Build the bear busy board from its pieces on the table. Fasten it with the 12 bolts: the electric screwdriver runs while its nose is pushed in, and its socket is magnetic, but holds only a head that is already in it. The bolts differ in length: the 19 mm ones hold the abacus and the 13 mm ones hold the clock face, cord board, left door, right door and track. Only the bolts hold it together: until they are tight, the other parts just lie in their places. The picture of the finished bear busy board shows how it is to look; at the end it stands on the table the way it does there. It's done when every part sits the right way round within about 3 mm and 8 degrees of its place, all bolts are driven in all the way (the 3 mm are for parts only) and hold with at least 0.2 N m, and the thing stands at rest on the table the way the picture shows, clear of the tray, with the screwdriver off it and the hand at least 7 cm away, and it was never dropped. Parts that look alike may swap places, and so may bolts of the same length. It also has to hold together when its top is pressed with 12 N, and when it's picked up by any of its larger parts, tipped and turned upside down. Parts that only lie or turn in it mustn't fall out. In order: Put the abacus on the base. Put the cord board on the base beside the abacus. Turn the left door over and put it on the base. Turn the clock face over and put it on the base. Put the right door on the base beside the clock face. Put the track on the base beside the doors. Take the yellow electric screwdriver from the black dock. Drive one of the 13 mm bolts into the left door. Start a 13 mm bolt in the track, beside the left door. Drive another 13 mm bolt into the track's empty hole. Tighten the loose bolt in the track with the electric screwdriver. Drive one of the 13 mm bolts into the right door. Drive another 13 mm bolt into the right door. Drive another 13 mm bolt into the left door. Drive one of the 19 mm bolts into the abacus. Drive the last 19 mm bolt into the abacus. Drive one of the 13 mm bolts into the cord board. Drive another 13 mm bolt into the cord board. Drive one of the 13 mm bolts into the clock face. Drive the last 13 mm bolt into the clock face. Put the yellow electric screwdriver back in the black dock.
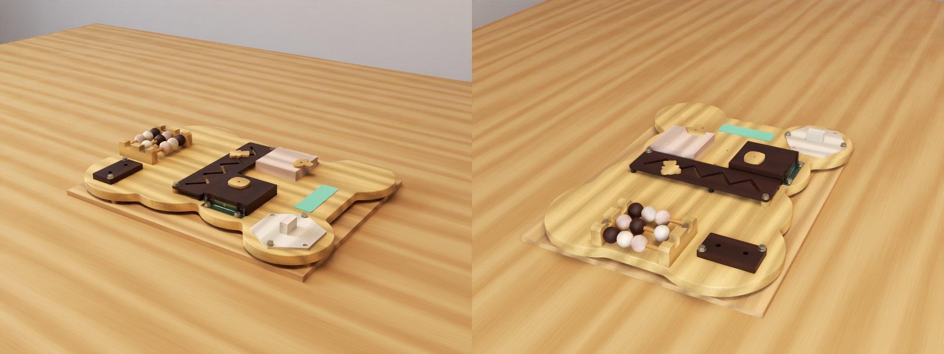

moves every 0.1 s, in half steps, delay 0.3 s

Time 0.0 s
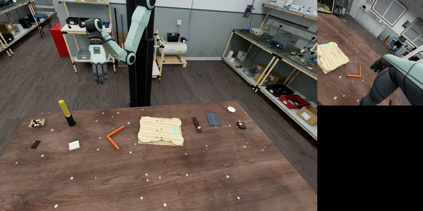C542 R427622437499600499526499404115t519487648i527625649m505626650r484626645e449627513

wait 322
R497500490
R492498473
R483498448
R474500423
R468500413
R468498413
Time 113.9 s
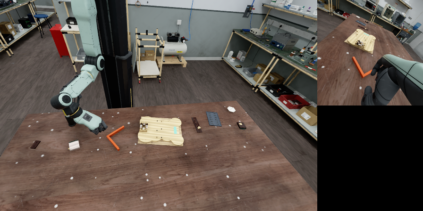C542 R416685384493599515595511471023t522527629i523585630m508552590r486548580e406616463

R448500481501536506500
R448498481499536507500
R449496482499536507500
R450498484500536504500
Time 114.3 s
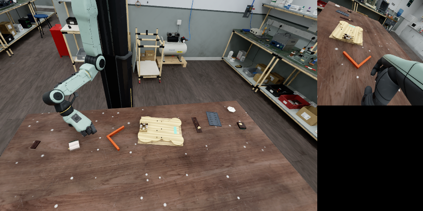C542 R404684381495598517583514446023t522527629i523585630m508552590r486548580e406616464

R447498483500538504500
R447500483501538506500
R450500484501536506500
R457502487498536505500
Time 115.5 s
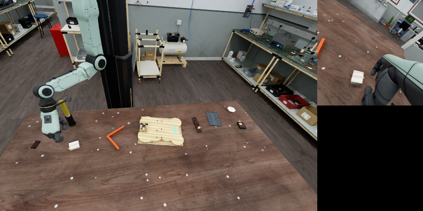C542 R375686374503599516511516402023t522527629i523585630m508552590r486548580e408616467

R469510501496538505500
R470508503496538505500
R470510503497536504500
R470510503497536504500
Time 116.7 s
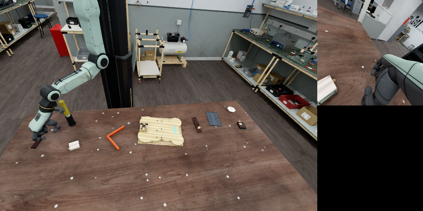C542 R353692374507600502431507428023t522527629i523585630m508552590r486548580e410616470

R469510501497536504500
R469510501497538504500
R469510501497538504500
R470510503496536502500
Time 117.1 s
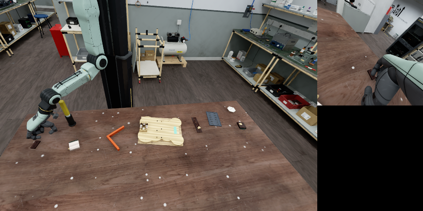C542 R346695375505600498414504450023t522527629i523585630m508552590r486548580e408616467

R470510503496536502500
R471508502497536504500
R474508503497532504500
R478506501497526504500
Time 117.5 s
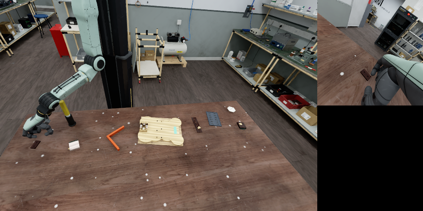C542 R339697375503600494403501476023t522527629i523585630m508552590r486548580e405616461

R485504501498518501500
R493502499500508500500
hold
hold
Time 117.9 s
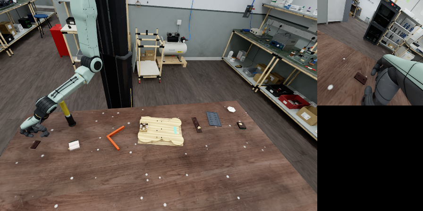C542 R333699375499600491400499499023t522527629i523585630m508552590r486548580e402616457

hold
hold
hold
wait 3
R500500500500502500500
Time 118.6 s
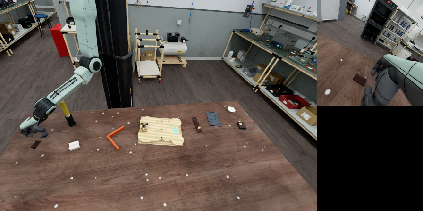C542 R333699375499600492400499501023t522527629i523585630m508552590r486548580e402616456

hold
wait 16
R498506496
R493516488
R487524477
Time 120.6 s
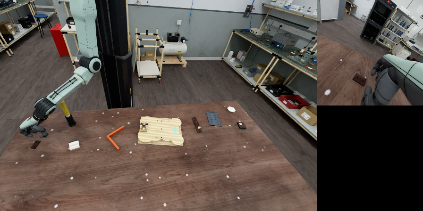C542 R333699375499600492400499501023t522527629i523585630m508552590r486548580e402616456

R486530471
R488534475500502500500
R492532486
R498526496
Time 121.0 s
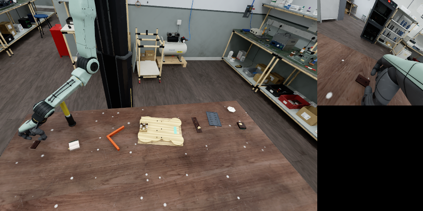C542 R330704371499600492400499501023t522527629i523585630m508552590r486548580e399615450

R500520500
R500512500
hold
hold
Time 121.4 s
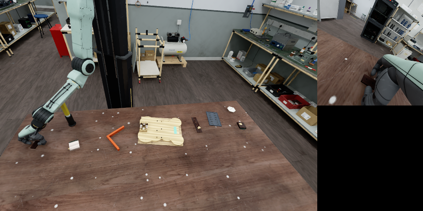C542 R329710369499600492400499502023t522527629i523585630m508552590r486548580e396614444

R500500500
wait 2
R500500500
hold
R500502500
hold
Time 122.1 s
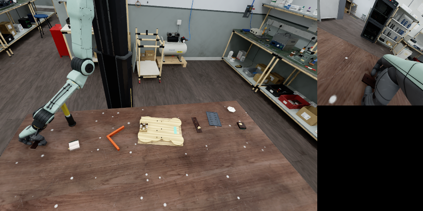C542 R329711369499600492400499502023t522527629i523585630m508552590r486548580e396613444

hold
hold
Ri499500500
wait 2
Rt500503500i500496500
Rt500505500i500495500
hold
Rt500503500i501495500
Ri501495500
Rt500502500
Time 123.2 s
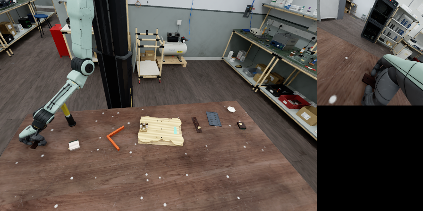C542 R329711369499600492400499502017t522530629i523581630m508552590r486548580e396613444

Rt500503500i500495500
Rt500504500i499500500
Rt500500499i500499499m500500499
Rt500502498i500497498m500500497r500500497
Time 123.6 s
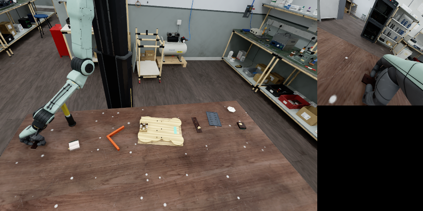C542 R329711369499600492400499502012t522533629i524576630m508552590r486548580e396613444

Rt500501499m500499496r500500496
Rt500503499m500500496
Ri501496499m500500496r500500497
Rt501503499i501495499m500500496r500500497
Rt500503499m500500496r500500497
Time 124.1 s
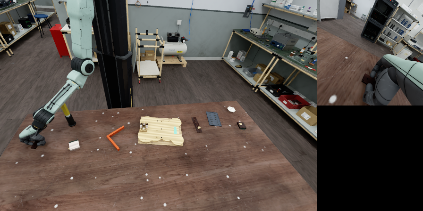C542 R329711369499600492400499502011t522534628i524576630m508552586r486548577e396613444

Rm500500496r500501497
Rm500500496r500501497
Rm500500496r500501497
Rm500501497r500501497
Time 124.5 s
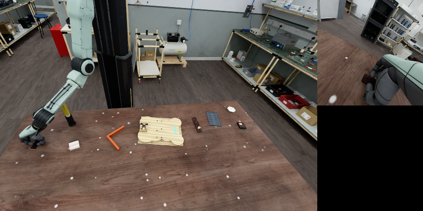C542 R329711369499600492400499502010t522534629i524576631m508552581r486549573e396613444

hold
Rm500501499r500501498
Rm500501499r500502499
hold
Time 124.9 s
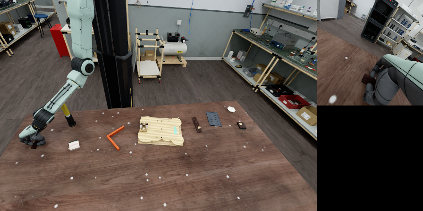C542 R329711369499600492400499502011t522534629i524576631m508553577r486550569e396613444

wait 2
R500500500
R500490500
R500476500
R502454499
R506440499500496500500
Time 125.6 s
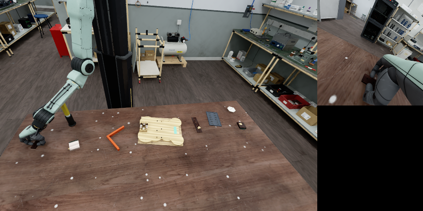C542 R329711369499600492400499502011t522535629i524576631m508554576r486552568e396614445

R517450498500486500500
R531470499502476499500
R540484498501468497500
R545494498501464497500
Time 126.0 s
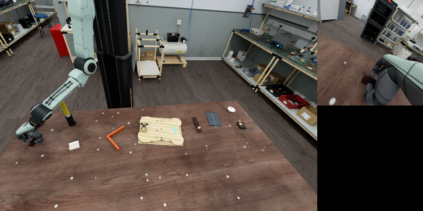C542 R330700369499600491400499500011t522534629i524576631m508554576r486552568e399615451

R549498498501464497500
R550498495500464496500
R548498496498464496500
R547498499499464498500
